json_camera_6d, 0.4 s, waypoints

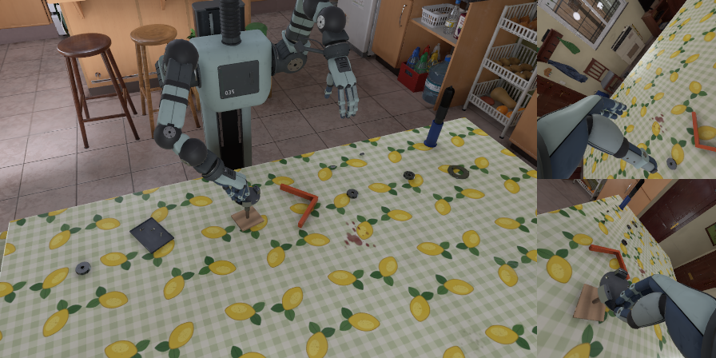R -92 51 1078, 0 73 68, 100 -3 4, 2, tips 13 33 103, 19 47 105, 5 47 104, -9 36 47. L 174 -192 981, -1 74 68, -34 -64 69, 81, tips 13 10 103, 18 -89 104, 3 -89 105, -11 -90 102. Base. Camera 882, 1 -74 -68
{"right": {"position": [-0.092, 0.051, 1.078], "rotation": [-0.053, -0.679, 0.732, 0.999, -0.033, 0.042], "gripper": 0.002, "thumb": [0.013, 0.033, 0.103], "index": [0.019, 0.047, 0.105], "middle": [0.005, 0.047, 0.104], "ring": [-0.009, 0.036, 0.047]}, "left": {"position": [0.174, -0.192, 0.981], "rotation": [-0.941, 0.222, -0.257, -0.339, -0.638, 0.691], "gripper": 0.081, "thumb": [0.013, 0.010, 0.103], "index": [0.018, -0.089, 0.104], "middle": [0.003, -0.089, 0.105], "ring": [-0.011, -0.090, 0.102]}, "base": [0.000, 0.000, 0.000]}

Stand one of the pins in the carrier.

{"right": {"position": [-0.092, 0.051, 1.079], "rotation": [-0.054, -0.680, 0.732, 0.999, -0.033, 0.043], "gripper": 0.000, "thumb": [0.014, 0.040, 0.101], "index": [0.019, 0.043, 0.104], "middle": [0.005, 0.044, 0.103], "ring": [-0.009, 0.036, 0.047]}, "left": {"position": [0.174, -0.192, 0.981], "rotation": [-0.941, 0.223, -0.256, -0.339, -0.638, 0.691], "gripper": 0.081, "thumb": [0.013, 0.010, 0.103], "index": [0.018, -0.089, 0.104], "middle": [0.003, -0.089, 0.105], "ring": [-0.011, -0.090, 0.102]}, "base": [0.000, 0.000, 0.000]}
